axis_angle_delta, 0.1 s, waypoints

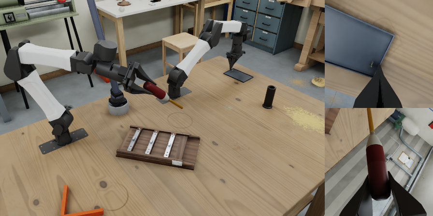R 321 -8 279, 74 62 -27, -36 69 63, 35. L 48 746 19, 1 0 -100, -97 -25 -1, 0. Camera 1027 -464 782, -67 47 -58, 59 81 -2

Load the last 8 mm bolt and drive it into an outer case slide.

right position: 0.0 0.0 -0.1; rotation: -0.59 0.81 0.07 0.1; gripper: 3.0
left position: 0.0 0.1 0.1; rotation: 0.95 0.06 -0.30 0.7
